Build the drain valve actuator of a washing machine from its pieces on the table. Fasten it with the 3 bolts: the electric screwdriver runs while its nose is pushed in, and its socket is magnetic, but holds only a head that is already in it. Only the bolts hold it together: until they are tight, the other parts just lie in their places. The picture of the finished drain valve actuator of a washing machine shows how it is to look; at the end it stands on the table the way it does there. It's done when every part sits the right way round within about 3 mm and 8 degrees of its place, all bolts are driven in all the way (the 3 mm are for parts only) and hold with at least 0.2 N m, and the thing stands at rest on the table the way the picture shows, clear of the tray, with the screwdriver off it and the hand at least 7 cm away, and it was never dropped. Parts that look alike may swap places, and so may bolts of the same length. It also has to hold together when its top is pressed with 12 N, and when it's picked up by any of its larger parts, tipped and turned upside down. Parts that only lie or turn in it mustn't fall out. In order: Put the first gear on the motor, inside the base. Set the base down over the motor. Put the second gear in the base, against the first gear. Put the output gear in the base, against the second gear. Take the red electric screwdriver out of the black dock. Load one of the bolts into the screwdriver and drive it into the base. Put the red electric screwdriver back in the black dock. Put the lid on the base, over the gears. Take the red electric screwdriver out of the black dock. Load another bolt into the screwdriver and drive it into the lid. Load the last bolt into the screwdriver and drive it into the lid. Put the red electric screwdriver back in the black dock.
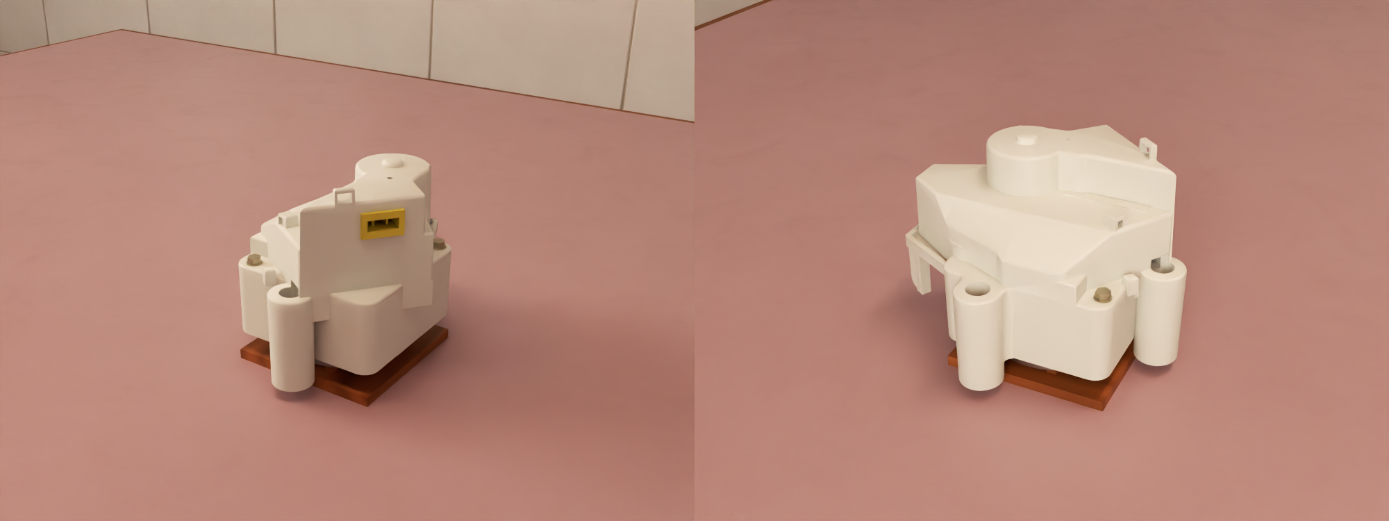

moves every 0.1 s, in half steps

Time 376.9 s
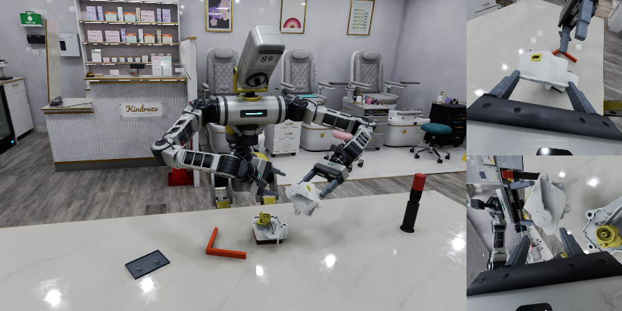C520 R543610480579546540470587461060e442589502 L567615480426550454451508587093e643583568

R541512490504502497500
R556518493505502496500
R553522503
R542520511
R529516513 L500498500
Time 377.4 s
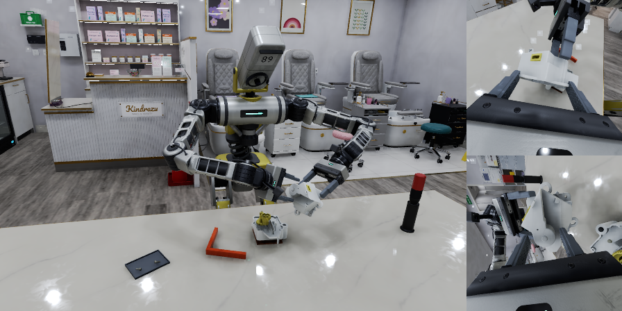C520 R555615480580543541471589463060e452593500 L567615480426550454451508587093e643583568

R519510510
R509506505
hold
R500500500
R500498500500500500493
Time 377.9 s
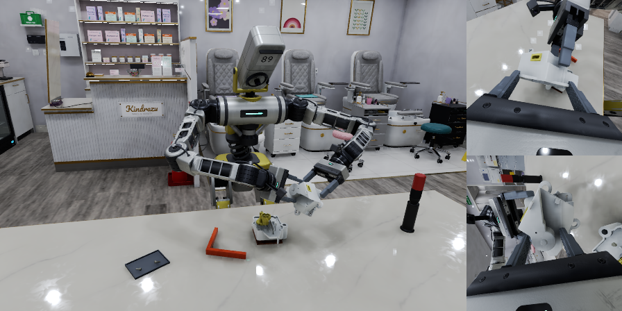C520 R557616481581543541471588463060e454593500 L567615480426550454451508587093e643583568

hold
R500500500500500500493
hold
R500500500500500500493
hold
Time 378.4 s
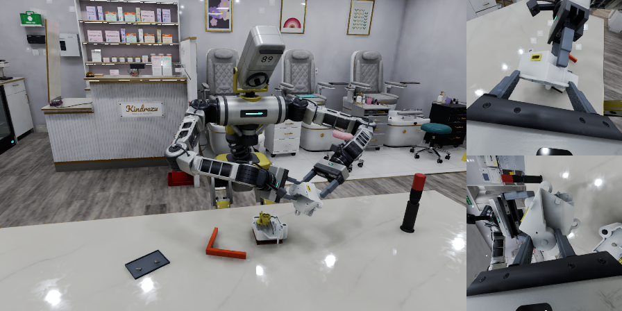C520 R557616481581543541471588463042e454593500 L567615480426550454451508587093e643583568

R500500500500500500493
hold
hold
R500500500500500500504
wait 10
R500500500500500500490 L500500500500500500517
hold
hold
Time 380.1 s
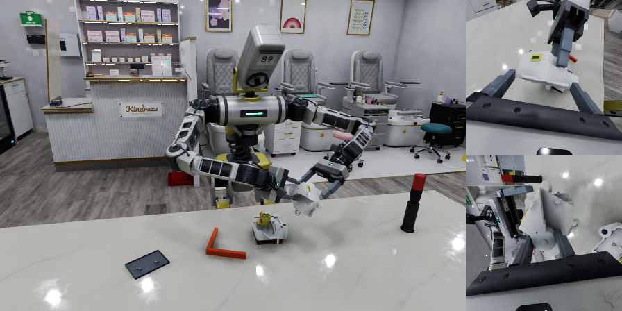C520 R557616481580543541471588463042e454593500 L567615480426550454451508587110e643583568

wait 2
L506496506
L515490510
L527482517
L535476523
L530478520
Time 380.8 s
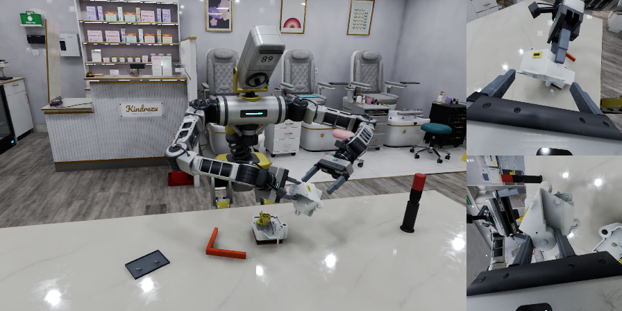C520 R557616481580543541471588463042e454593500 L573612484427550454451508587110e646581573

L520486513
L511492506
hold
hold
hold
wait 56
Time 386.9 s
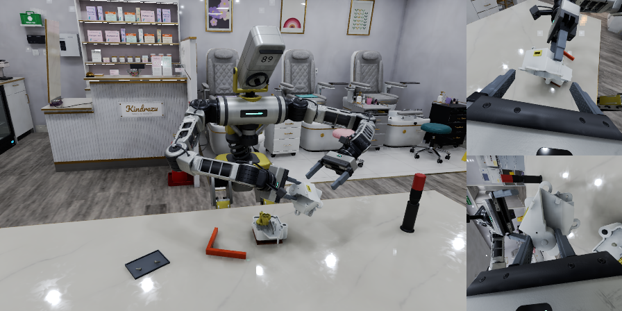C520 R557616481580543541471588463042e454593500 L576610486426550454451508587110e646579576

R500500500494498499500 L504500502501500498500
R500500500485494499500 L513500505505502491500
R502502501471486498500 L528496511508504481500
R505504503457476500500e512476490 L545494517510504469500
R508504502448470499500 L554494522513506464500
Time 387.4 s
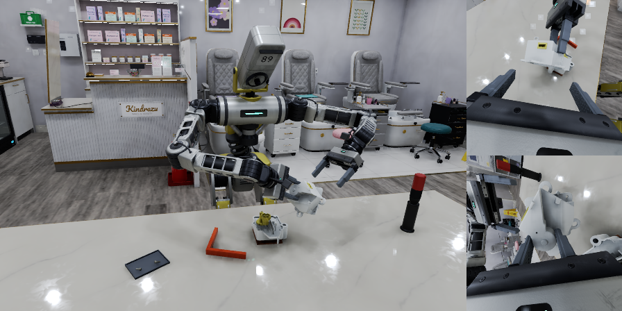C520 R558616481575553539479576438042e455591499 L583608488435565460455511589110e647576577

R506506501444468499500 L558492524515508463500
R504506500445464500500 L559492525516508461500
R504504502447462501500 L559490525516508461500
R505506503449460502500 L559490525516508461500
R506506501452458501500 L560490523518510462500
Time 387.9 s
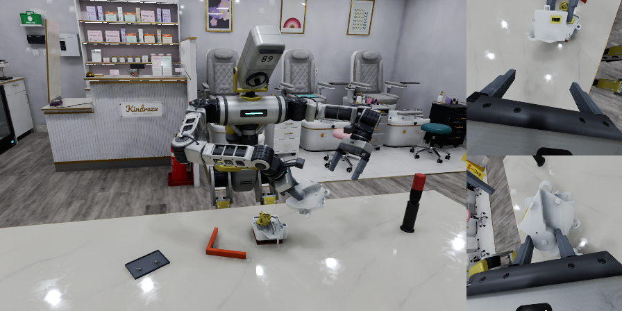C520 R559618482562572532507535407042e460585497 L599606495461589475466511594110e647570575

R504504500453456502500 L562490524520510463500
R503504499454454505500 L561488526520510463500
R504504502456452506500 L561486526520512463500
R504504502458450507500 L559486525520512463500
R504502500460448508500 L550488522517510468500
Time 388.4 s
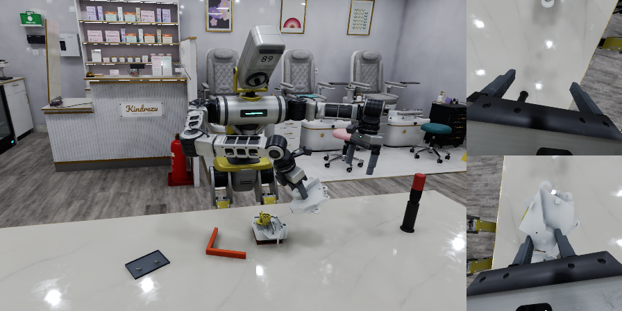C520 R560619482545586523550497413042e467579495 L616602502492600495479503598110e646566570

R504502500461448509500 L534492516513506480500
R504502502466446509500 L520494509508504489500e498488495
R502504501469444511500
R503504499470444514500 L502500501
R504502500472444514500
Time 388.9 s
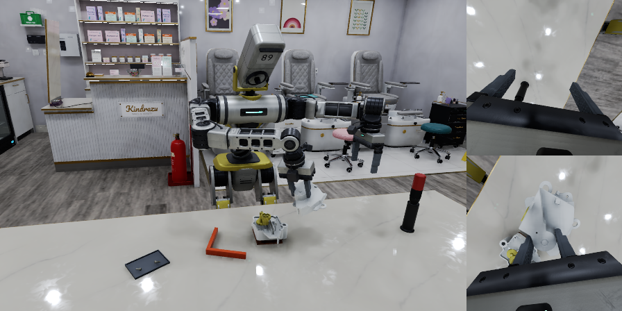C520 R561620482525596513587483454042e477572496 L620601504499600500481500598110e646564569

R504500502475442514500
R502502501476440515500
R503500499480440516500
R504500500482442520500
R504500502486450518500
